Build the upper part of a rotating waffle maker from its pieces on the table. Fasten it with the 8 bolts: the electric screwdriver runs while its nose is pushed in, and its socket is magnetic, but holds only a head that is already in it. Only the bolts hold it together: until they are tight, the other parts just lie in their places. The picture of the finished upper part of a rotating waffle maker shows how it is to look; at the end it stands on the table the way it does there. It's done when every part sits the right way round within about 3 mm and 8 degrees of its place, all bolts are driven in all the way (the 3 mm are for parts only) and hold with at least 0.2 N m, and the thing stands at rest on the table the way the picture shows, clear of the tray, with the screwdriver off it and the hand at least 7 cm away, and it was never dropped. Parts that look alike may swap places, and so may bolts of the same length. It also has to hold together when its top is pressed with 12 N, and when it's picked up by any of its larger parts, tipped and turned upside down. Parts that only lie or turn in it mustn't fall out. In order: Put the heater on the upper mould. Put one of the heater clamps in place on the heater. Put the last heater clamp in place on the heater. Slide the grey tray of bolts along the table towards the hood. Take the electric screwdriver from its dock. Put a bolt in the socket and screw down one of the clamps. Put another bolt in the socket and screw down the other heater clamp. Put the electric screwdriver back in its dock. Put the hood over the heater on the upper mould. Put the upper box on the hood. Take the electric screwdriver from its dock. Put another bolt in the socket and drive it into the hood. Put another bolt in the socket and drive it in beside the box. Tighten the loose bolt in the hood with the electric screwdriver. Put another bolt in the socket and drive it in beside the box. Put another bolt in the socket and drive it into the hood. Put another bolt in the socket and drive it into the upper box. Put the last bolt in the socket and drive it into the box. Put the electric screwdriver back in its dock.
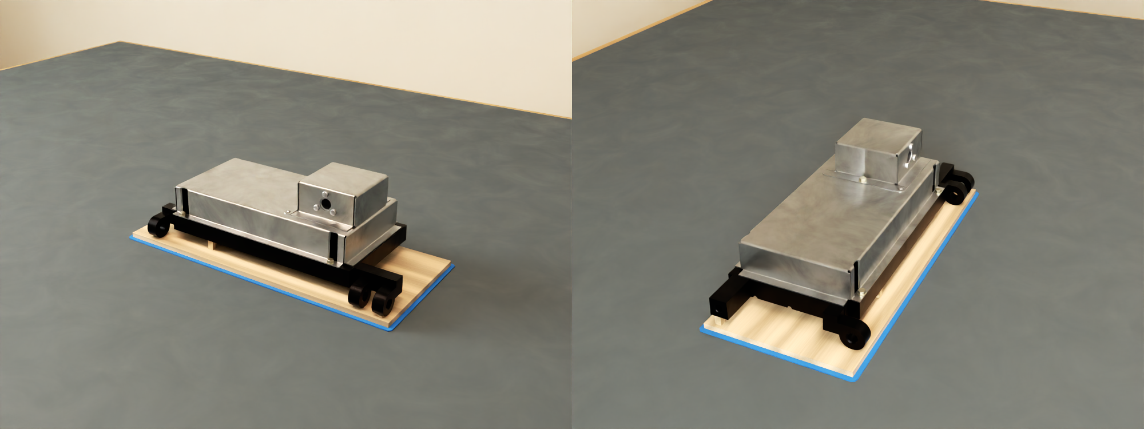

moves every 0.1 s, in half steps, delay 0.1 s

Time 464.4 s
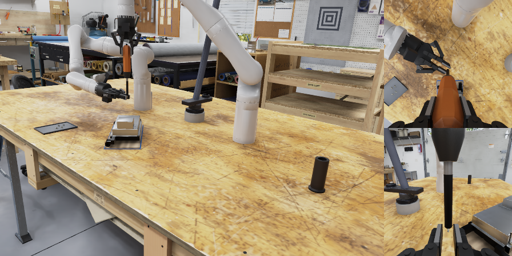C518 R425582615589512455455500411015e340520707 L427531613500600501599500510032e490459568

R500500500
R500500500
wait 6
L500492500
L500476500
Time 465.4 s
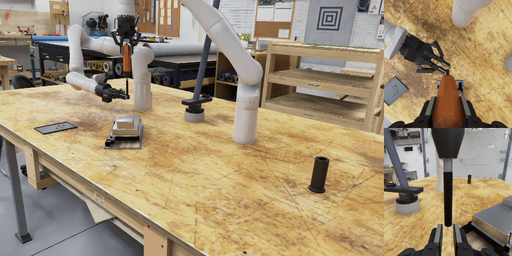C518 R425582615588512455455500411015e340520707 L427530614500600501600500510032e491459568

L504464490
L514466462
R497500497 L520476444
R483500485 L514488460500500500500
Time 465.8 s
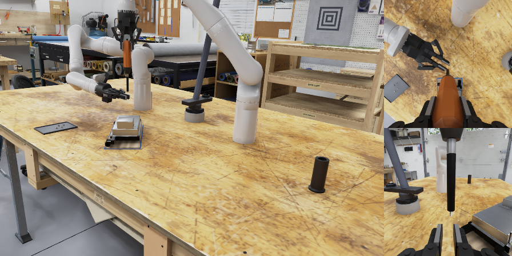C518 R425582615589512455455500411015e340520707 L428525610500600501600500510032e493457566

R470502474506500500500
R459504465525504498500
R453504461544508497503
R457504464557512496503
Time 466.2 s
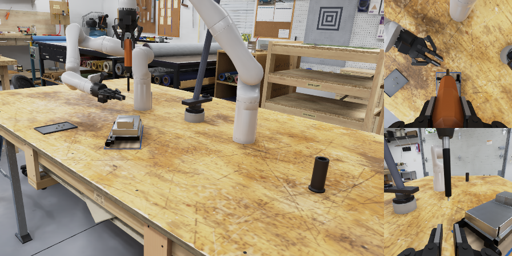C518 R419582610588515455454507412015e339516701 L430524605500600501600500510032e495455562

R465504469561514496485
R470504474561518496500
R470504474561520496500
R470506475558522498500
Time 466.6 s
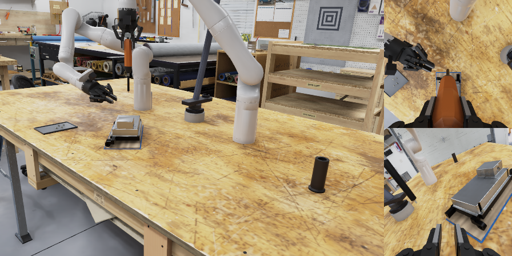C518 R411583603584532457447544428016e341496685 L430524605500600501600500510032e495455563

R470504475556524499500
R471504477552526500500
R474502478550526501500
R476502479548526500500
